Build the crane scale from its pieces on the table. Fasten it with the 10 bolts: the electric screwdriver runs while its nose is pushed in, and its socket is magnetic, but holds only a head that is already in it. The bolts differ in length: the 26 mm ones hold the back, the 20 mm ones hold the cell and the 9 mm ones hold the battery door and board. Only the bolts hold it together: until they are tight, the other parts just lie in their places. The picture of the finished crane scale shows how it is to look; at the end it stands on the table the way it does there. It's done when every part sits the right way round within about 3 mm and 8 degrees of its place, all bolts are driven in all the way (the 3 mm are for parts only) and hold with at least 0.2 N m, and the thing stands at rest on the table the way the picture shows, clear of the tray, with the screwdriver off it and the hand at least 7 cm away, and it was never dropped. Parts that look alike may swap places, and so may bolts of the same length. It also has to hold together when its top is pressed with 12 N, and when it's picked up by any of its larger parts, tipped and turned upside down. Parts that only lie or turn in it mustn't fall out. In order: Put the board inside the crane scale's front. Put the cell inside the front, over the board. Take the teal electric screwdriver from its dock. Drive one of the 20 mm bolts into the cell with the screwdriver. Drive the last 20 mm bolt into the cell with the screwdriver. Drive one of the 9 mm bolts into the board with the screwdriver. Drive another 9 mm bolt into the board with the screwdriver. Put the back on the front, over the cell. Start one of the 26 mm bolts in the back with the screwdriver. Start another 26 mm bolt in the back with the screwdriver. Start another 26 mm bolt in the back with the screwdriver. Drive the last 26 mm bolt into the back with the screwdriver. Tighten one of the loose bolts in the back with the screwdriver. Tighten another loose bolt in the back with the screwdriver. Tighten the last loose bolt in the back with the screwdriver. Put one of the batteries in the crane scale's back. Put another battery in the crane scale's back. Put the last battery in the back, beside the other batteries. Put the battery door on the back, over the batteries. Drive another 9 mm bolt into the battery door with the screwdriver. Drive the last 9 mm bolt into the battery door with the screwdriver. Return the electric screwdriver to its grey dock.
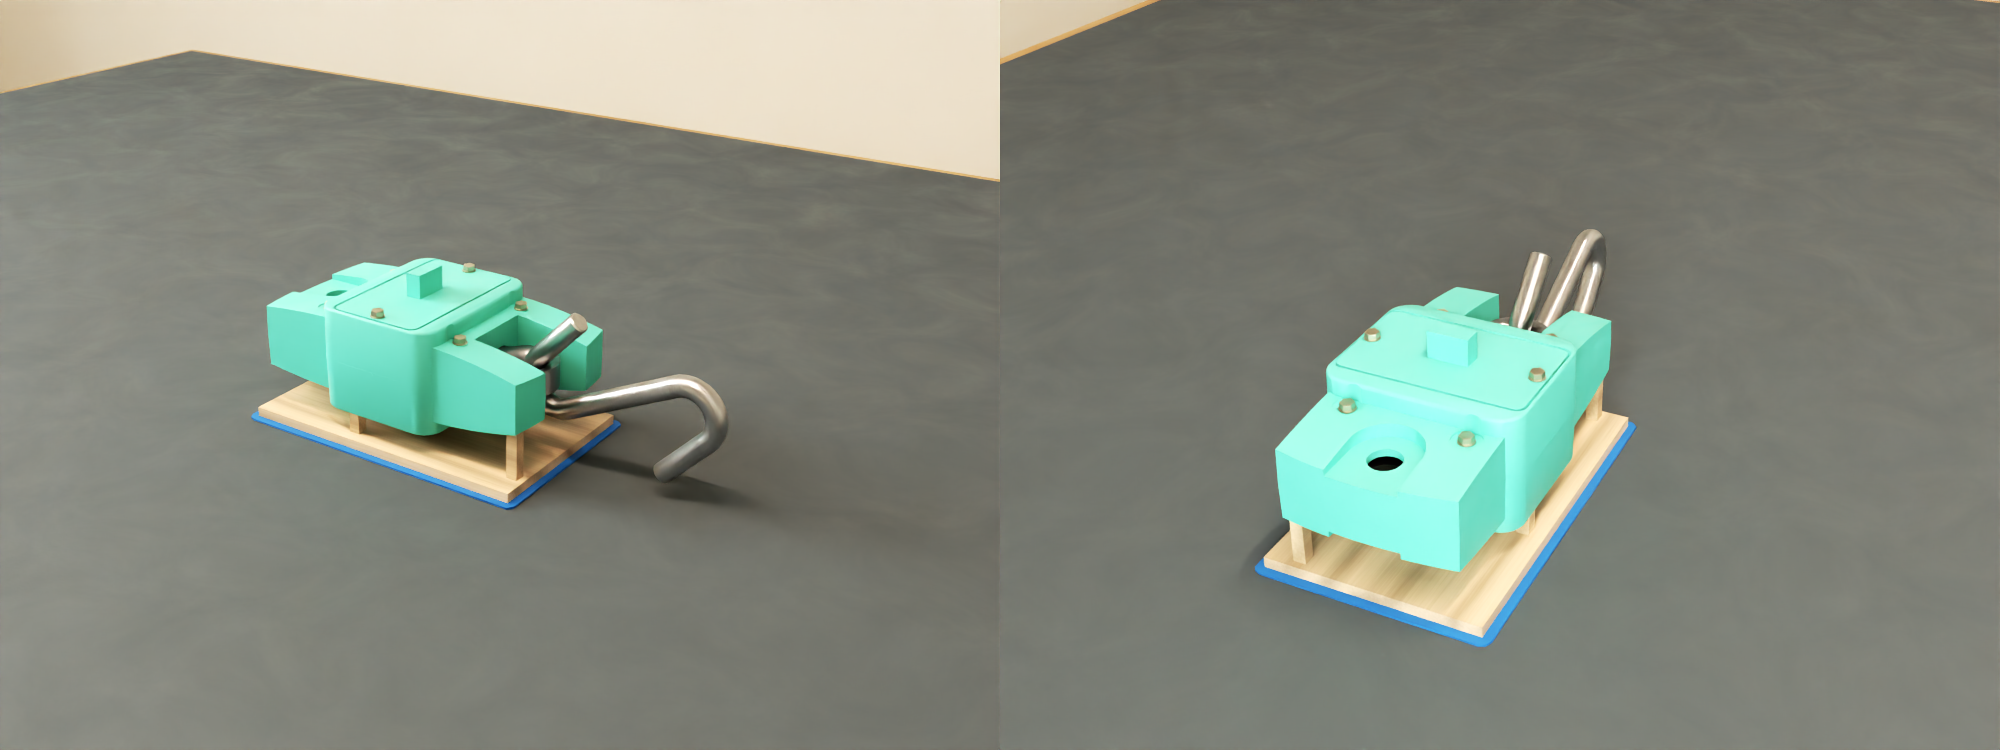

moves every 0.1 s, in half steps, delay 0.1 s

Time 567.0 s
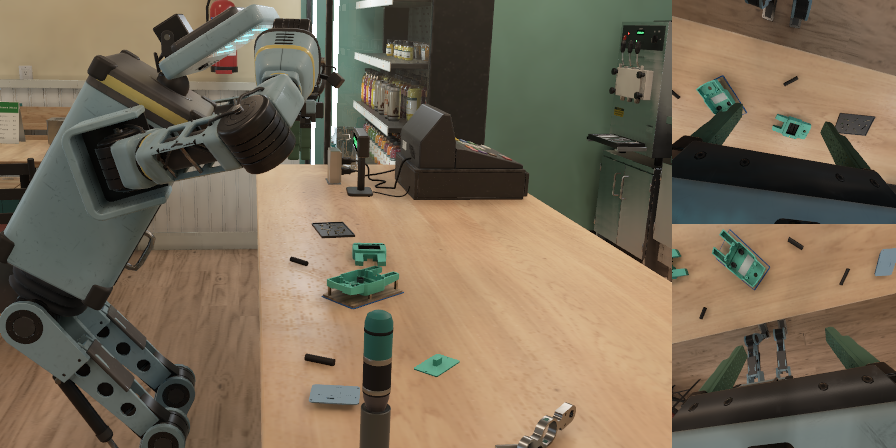C515 R481560610500600500510500400110e471541543 L484574689500600500490500599110e468553757

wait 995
R500502498500502500485
R501508490500504500500e489500487
R505518478502510500500e477502471
R508528462504520500500e458502452
R509538447506528500500e443508439
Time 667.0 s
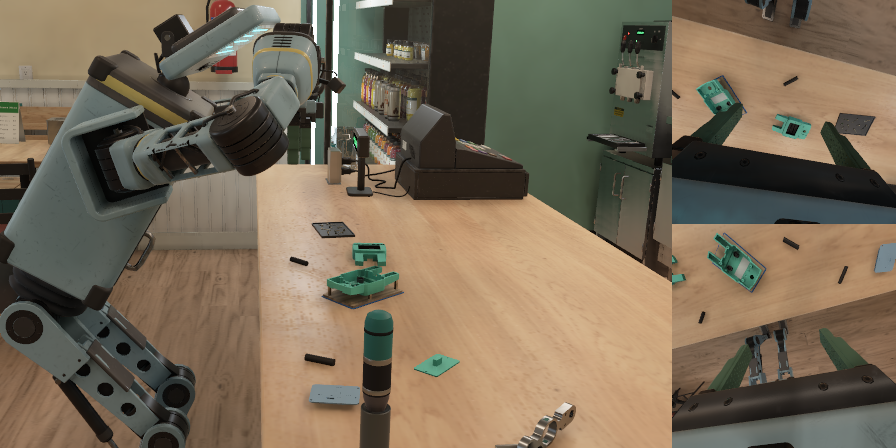C515 R482563607500600501504501400095e468541540 L484574689500600500490500599110e468553756

R512550429508534502500
R514558419508540502500
R518564419508542502500
R520562423508542502500e425538448
R520562423508542504500
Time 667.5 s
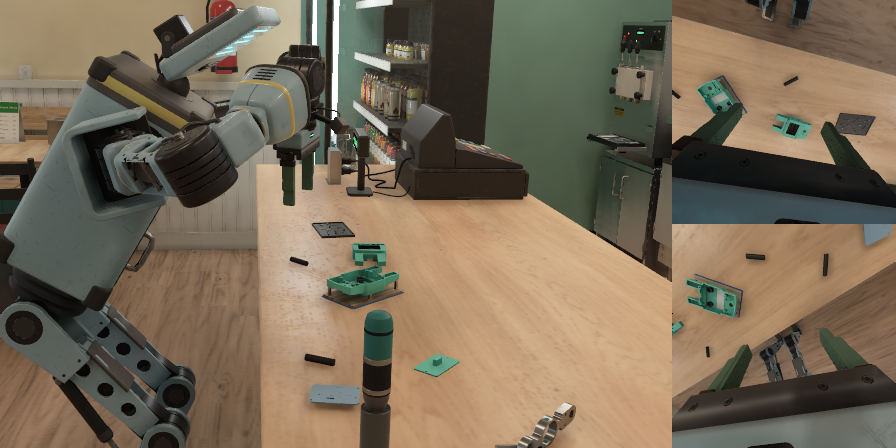C515 R486578587500600508469508405095e451550522 L484574689500600500490500599110e468553756

R518560421508542504500
R516562417508542504500
R516564415508542506500
R514566415508542506500
R514566419508542506500
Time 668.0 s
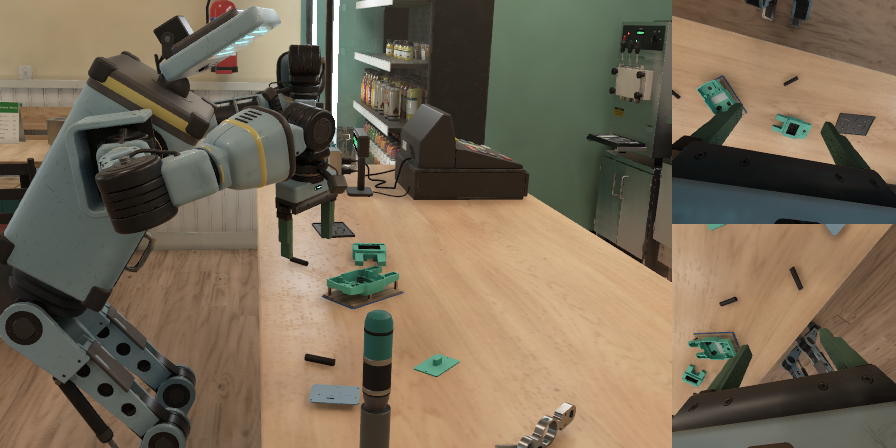C515 R491595564500599517433513427095e431559512 L484574689500600500490500599110e468553756

R516566417508542508500
R520564417508540508500
R522560417508540508500
R520556419508542510500
R516558423508542510500
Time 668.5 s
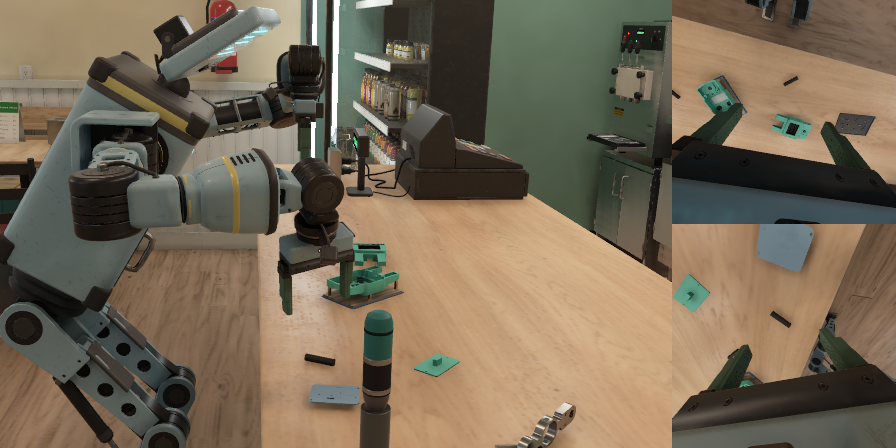C515 R496613541501597525409511460095e420562510 L484574689500600500490500599110e468553756

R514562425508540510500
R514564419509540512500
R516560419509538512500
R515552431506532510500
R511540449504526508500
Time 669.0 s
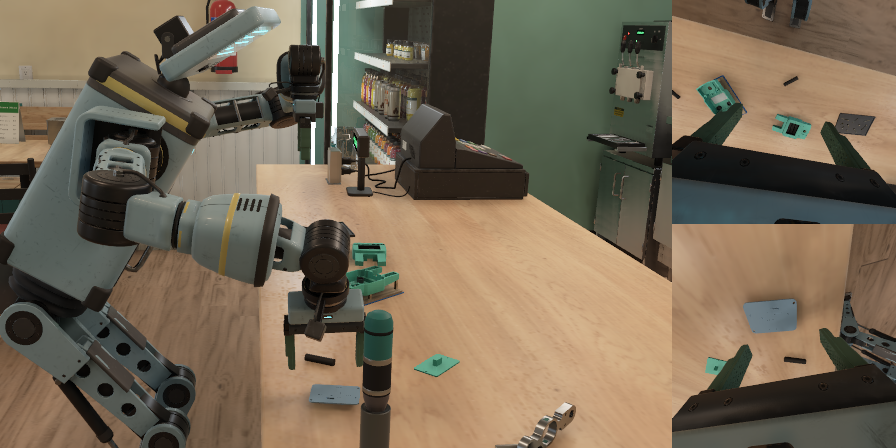C515 R500630519501594533400503497095e423564510 L484574689500600500490500599110e468553756

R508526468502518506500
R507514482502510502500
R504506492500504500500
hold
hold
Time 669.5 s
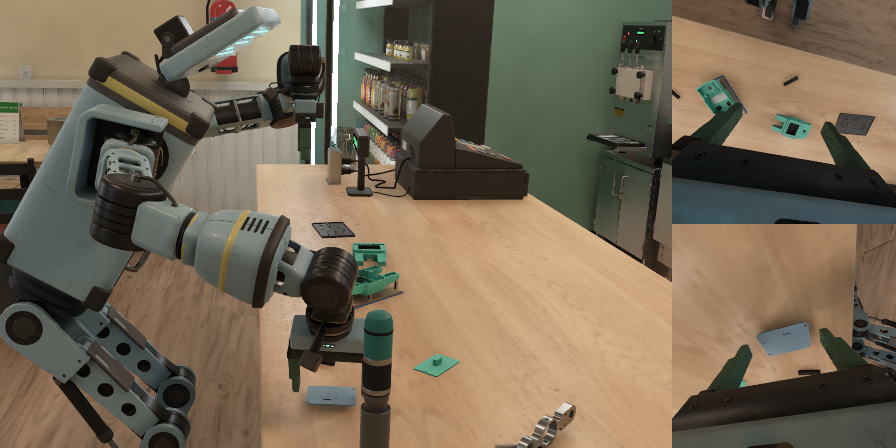C515 R502635513502594535400499509095e428565512 L484574689500600500490500599110e468553756

hold
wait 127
R498500498
R494500496
R488500495500498500500
R477500489500494500500
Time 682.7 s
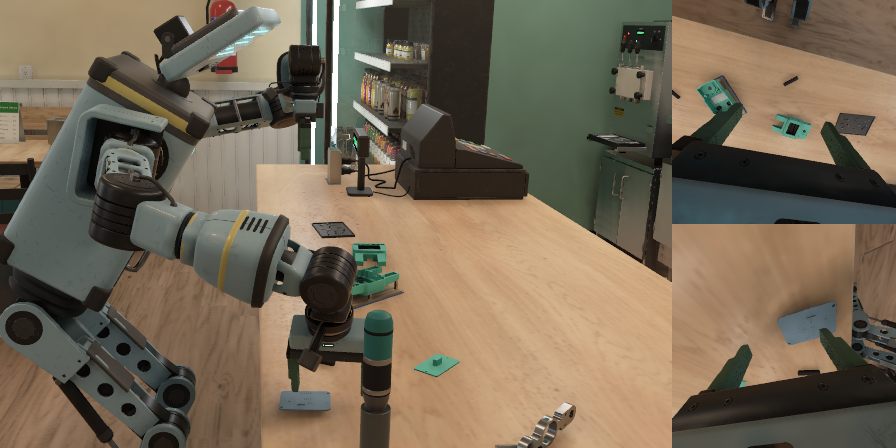C515 R501635513502594535400499509095e427565511 L484574689500600500490500599110e468553756

R467498482500492500500
R463498480500492500500
R465500484502492500500
R471500487502492500500
R480500491
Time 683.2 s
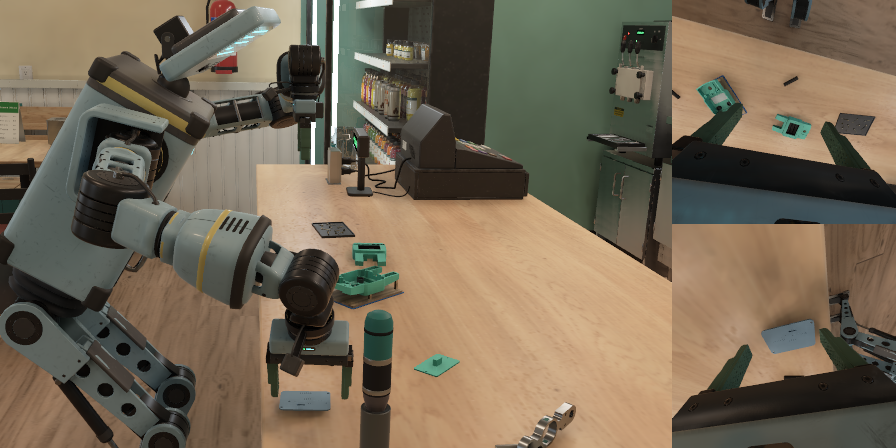C515 R493635508500594535400500502095e421564510 L484574689500600500490500599110e468553756

hold
R498500498
hold
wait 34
R502500502
R504504502
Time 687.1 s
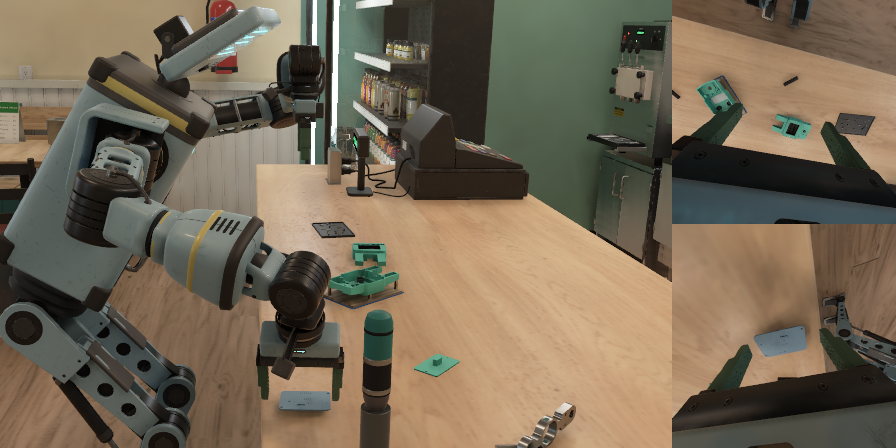C515 R490635507500593536400499500095e419564510 L484574689500600500490500599110e468553756

R506506502498498498500
R506510502
R506512502
R506512502
R504514504
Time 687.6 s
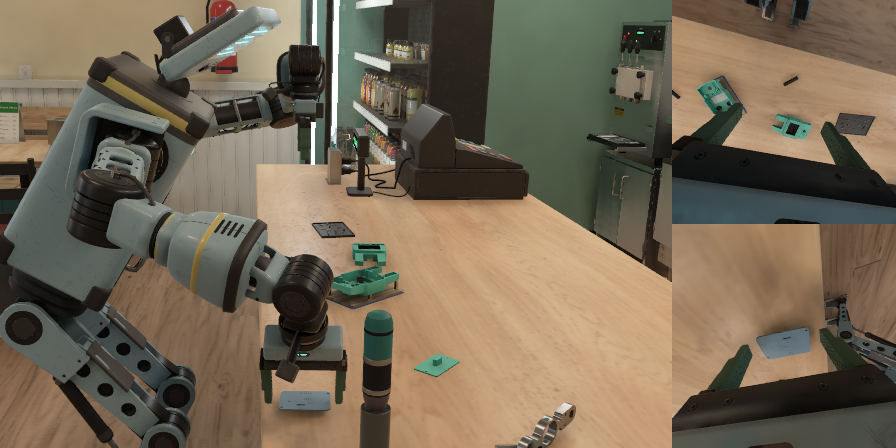C515 R492637508500594535400500499095e421564510 L484574689500600500490500599110e468553756

R502516504
R500516504
R500512502
R500508502
R500504502
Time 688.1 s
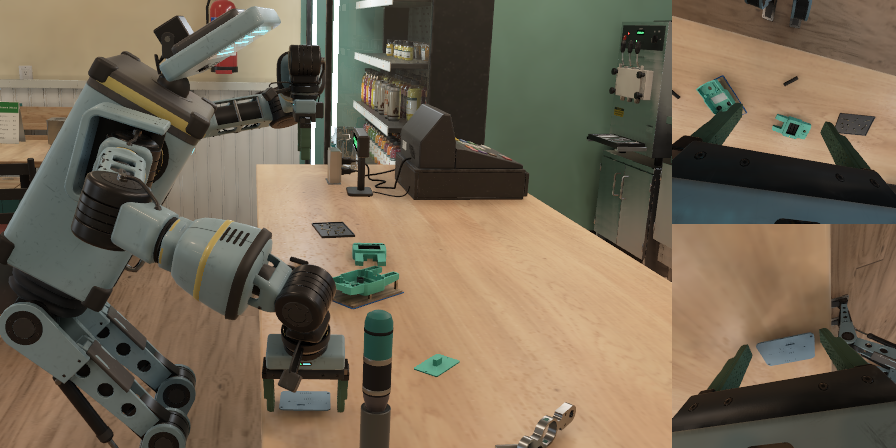C515 R492641508500594535400500499095e422565510 L484574689500600500490500599110e468553756

hold
hold
R500500500500500500493
hold
R500500500500500500493
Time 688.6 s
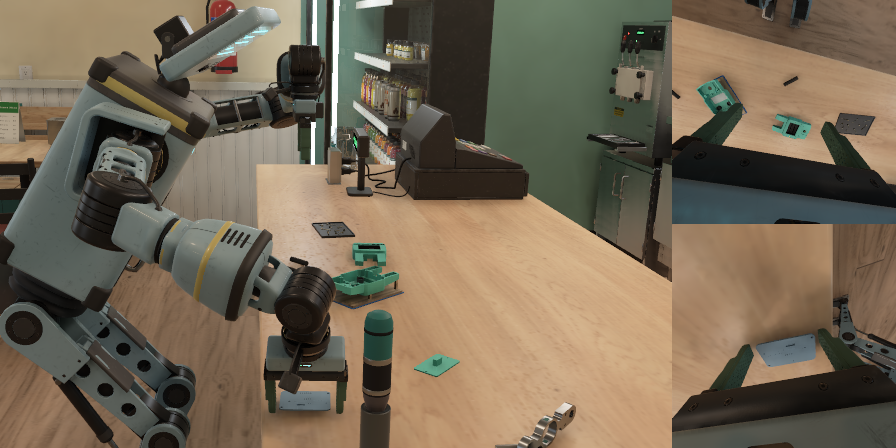C515 R492641509500594535400500499088e422565510 L484574689500600500490500599110e468553756

R500500500500500500493
R500500500500500500493
R500500500500500500493
R500500500500500500493
hold
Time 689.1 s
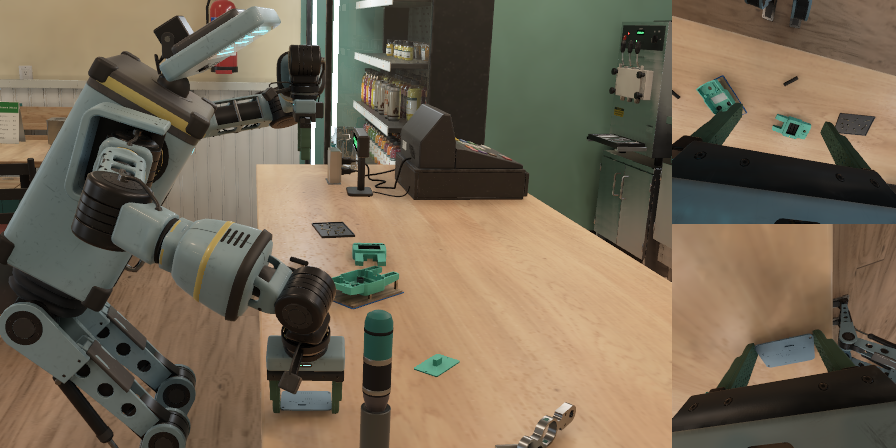C515 R492641509500594535400500499078e422565510 L484574689500600500490500599110e468553756

R500500500500500500493
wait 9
R500494500
R500486500
R500474500
R500466502500498500500
R501462514498492498500
R506466532498486494500
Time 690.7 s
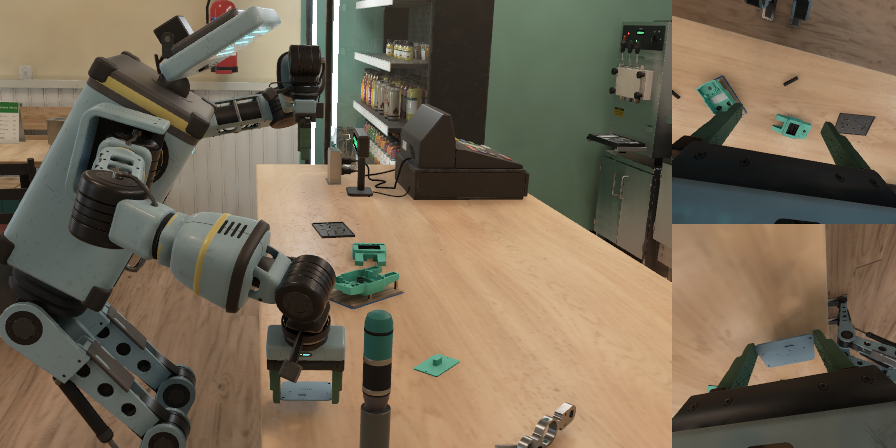C515 R492636509500594535400500499078e421564510 L484574689500600500490500599110e468553756

R513474557495474490500
R516484577495464488500
R519488589495458486500
R521490595493456486500
R523490599493454486500
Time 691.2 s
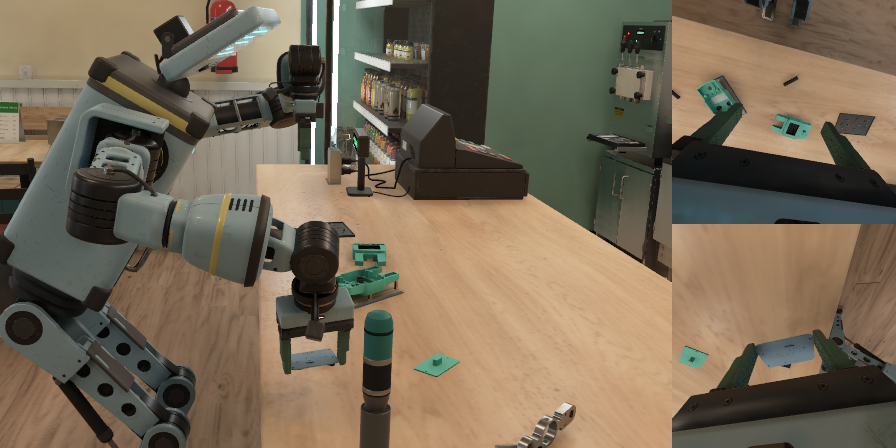C515 R495630526500595530405509472078e420563510 L484574689500600500490500599110e468553756

R523492599493454486500e538500508
R525494599493454488500
R523494597493454488500
R519496597493454488500e555502517
R519492599494454490500
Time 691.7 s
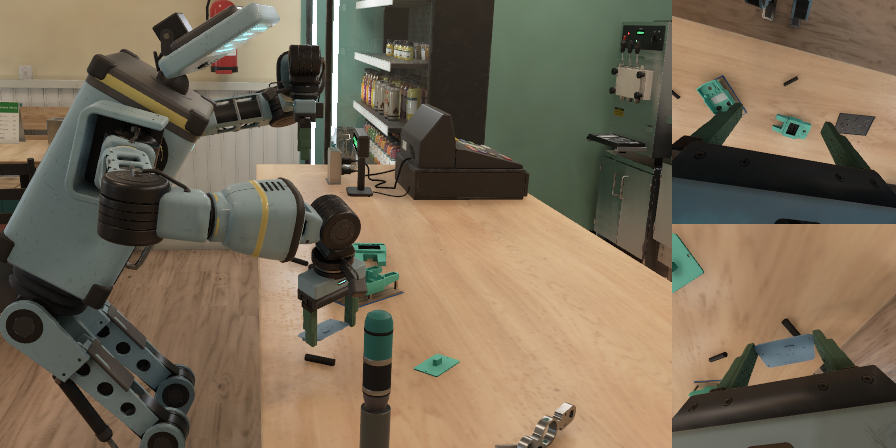C515 R502628553500597523428516433078e431564512 L484574689500600500490500599110e468553757

R519490599494454490500
R517492599494454490500e570502531
R523492599494454490500
R525492599494454492500
R523496599494454494500
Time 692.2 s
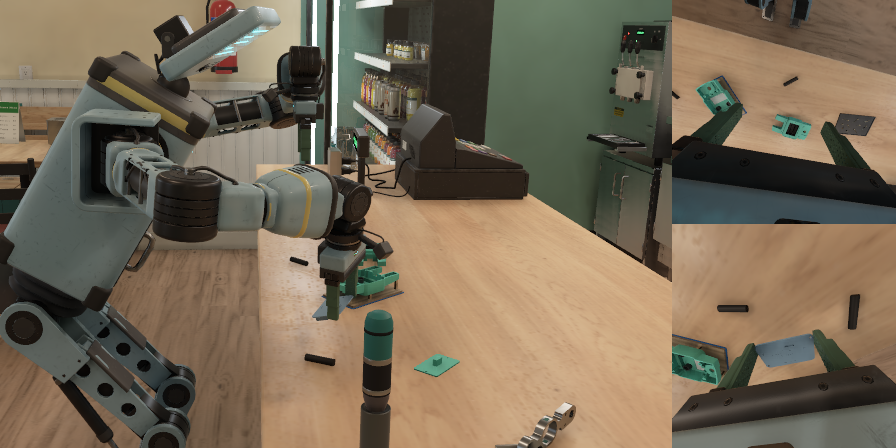C515 R507626580500599516466515407078e449565521 L484574689500600500490500599110e468553756

R521500597494454494500
R521494597494452494500
R521490595494452494500
R523490595494454494500e564492579
R525492595494454494500
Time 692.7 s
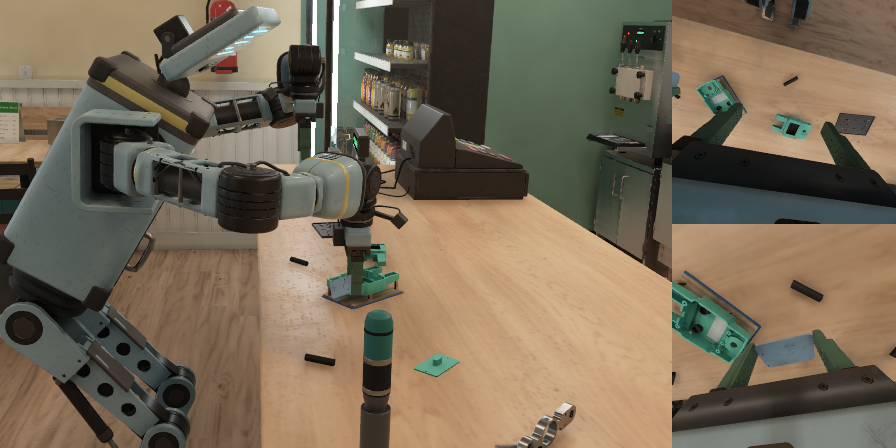C515 R514624607500599510511510401078e470566538 L484574689500600500490500599110e468553756

R525494597494452496500
R521498599492454498500
R519494595494456496500
R516498587494460496500
R513502563496470498500
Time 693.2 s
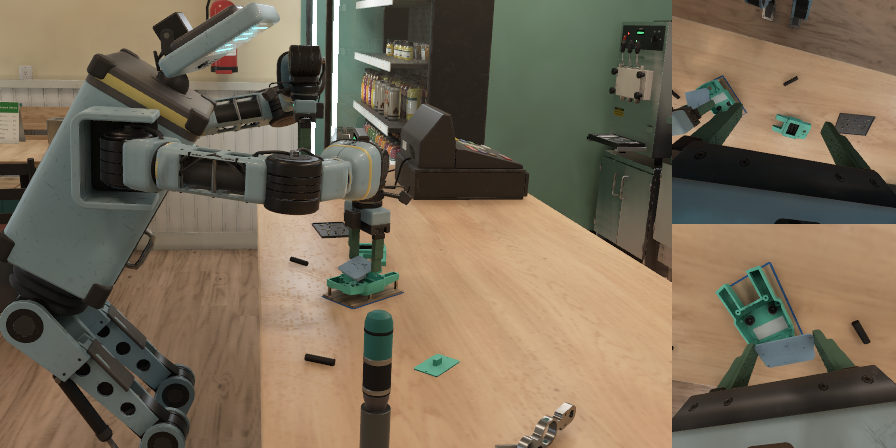C515 R520622634500600503553503415078e485564564 L484574689500600500490500599110e467552757

R510506540498480500500
R505512518500490500500
R500516504500496500500
R500512500
R502506498
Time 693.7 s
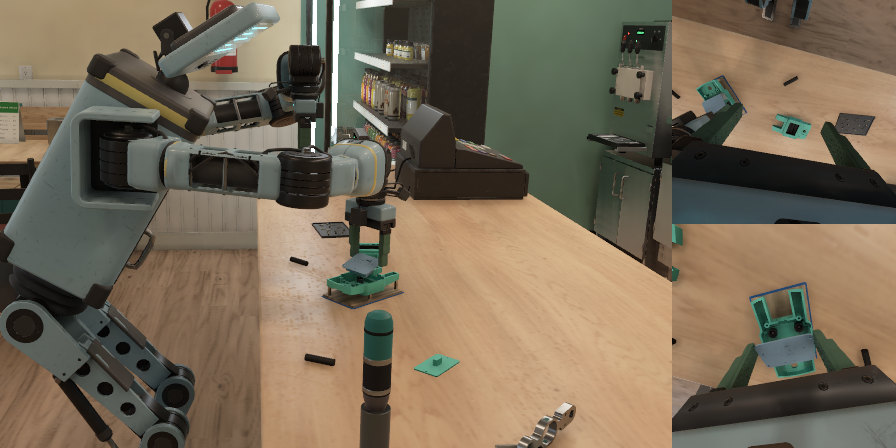C515 R522625644500600501567501426078e488565574 L484574689500600500490500599110e467552757

hold
hold
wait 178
R498502498
R498506498
R500512498
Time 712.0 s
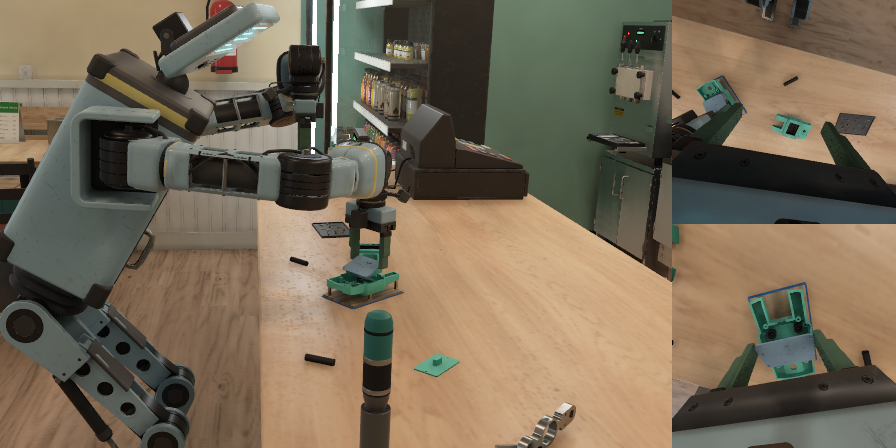C515 R522626644500600501567501426078e488566574 L484574689500600500490500599110e467552757

R500516498
R498518498
R498518498
R498516498e500500496
R500512498
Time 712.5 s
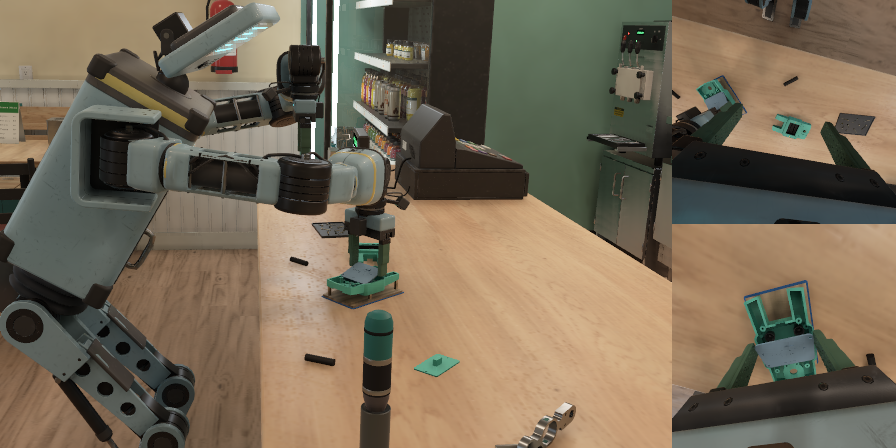C515 R522630643500600501567501426078e488568574 L484574689500600500490500599110e467552757

R500508498
hold
hold
hold
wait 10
R500502498500500500514
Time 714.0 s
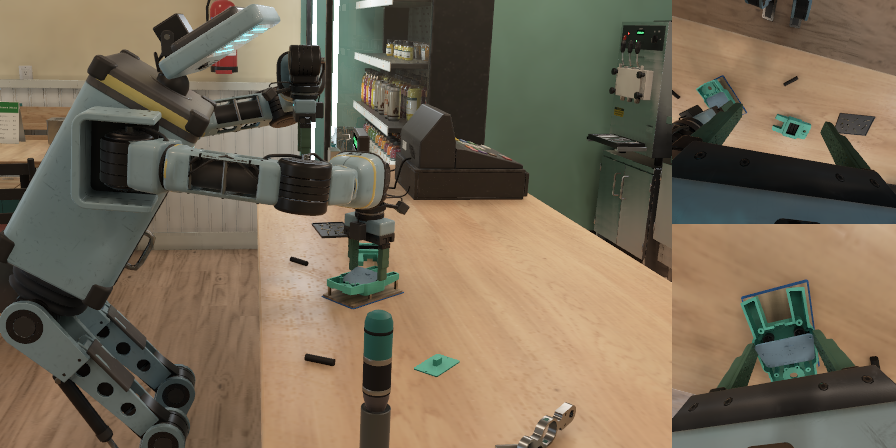C515 R522632643500600501567501426078e488568574 L484574689500600500490500599110e468553757

R500502498500500500506
R500500498
hold
hold
hold
hold
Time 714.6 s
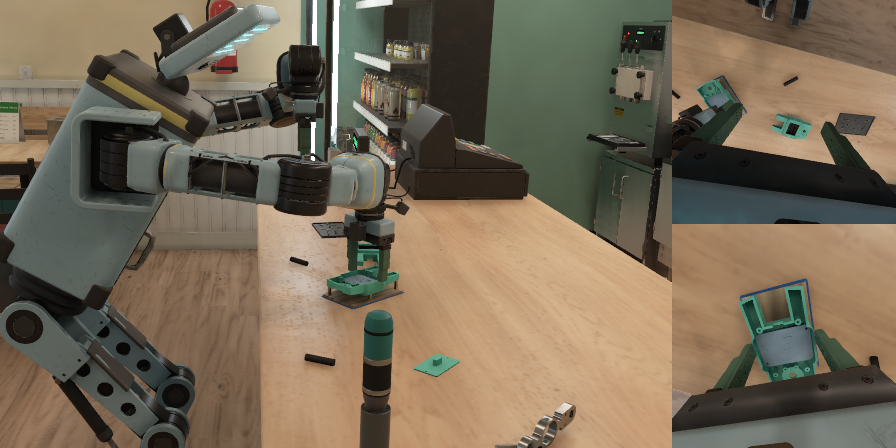C515 R522632642500600501567501426084e488568573 L484574689500600500490500599110e468553757

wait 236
R500496500
R498488498
R498478498
R500472500
R500470500
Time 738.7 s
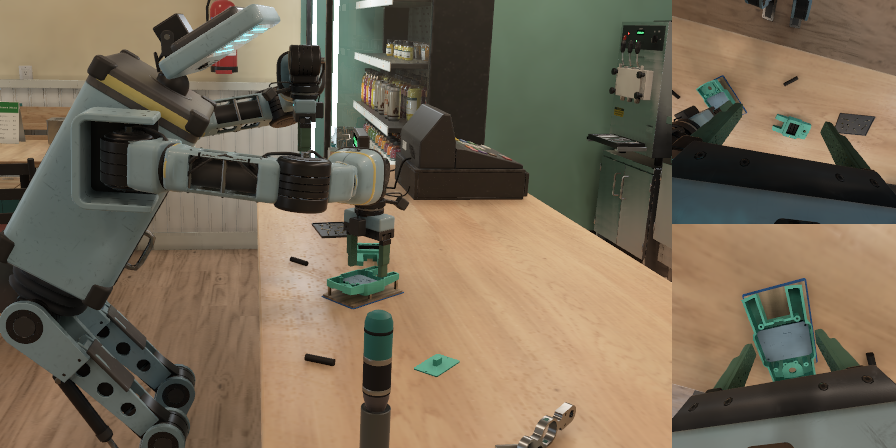C515 R521628642500600501567501426084e488566573 L484574689500600500490500599110e468553757

R500472500
R500480500
R500490500
hold
hold
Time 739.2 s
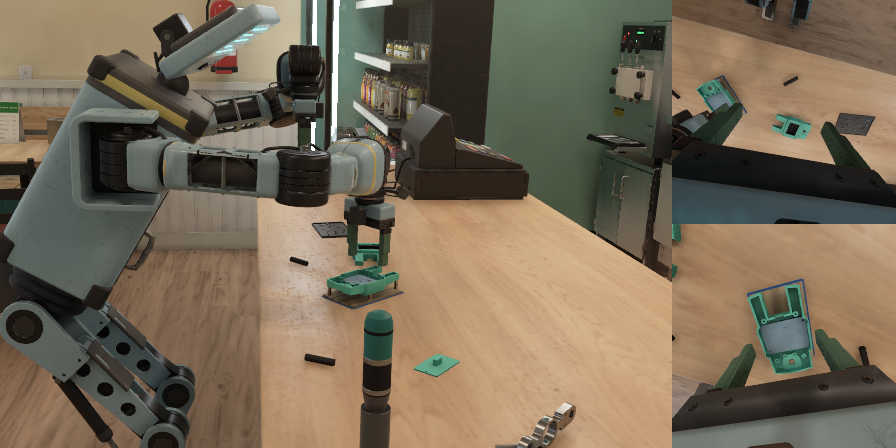C515 R521623642500600501567501426084e488564572 L484574689500600500490500599110e468553757

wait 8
B500498500
B500495500
B500492500
B501490500
B501487500
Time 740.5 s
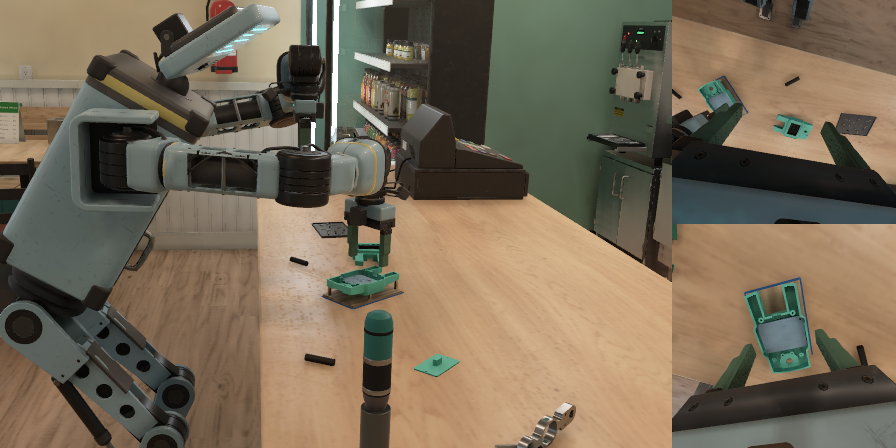C515 R522623640500600501567501426084e488564571 L485574687500600500490500599110e468553755

B501485500
B500483500
B500481499
B501479499
B501477500
